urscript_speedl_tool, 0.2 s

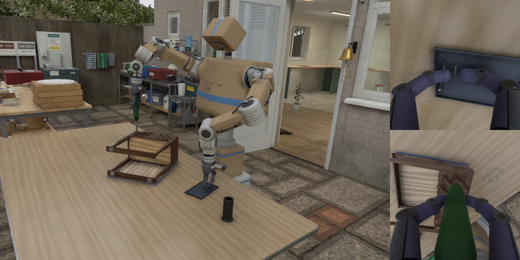R -313 354 1603, -3 100 1, 17 -1 99, 22, tips 0 -19 145, 0 20 145. L 92 645 1275, 7 99 13, -46 14 -88, 11, tips 0 14 130, 0 -13 130. Base. Camera 654, 1 28 96, 100 -4 0

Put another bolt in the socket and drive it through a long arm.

speedl(in_tool([0.001, -0.001, 0.002, 0.00, 0.00, 0.00]), a=5) # right
rq_move(240) # right
set_thumb([0.000, 0.000, 0.000]) # right
set_index([0.000, 0.000, 0.000]) # right
speedl(in_tool([-0.002, 0.002, 0.025, -0.01, 0.00, -0.03]), a=5) # left
rq_move(233) # left
set_thumb([0.000, 0.000, 0.000]) # left
set_index([0.000, 0.000, 0.000]) # left
set_base([0.000, 0.000, 0.00])
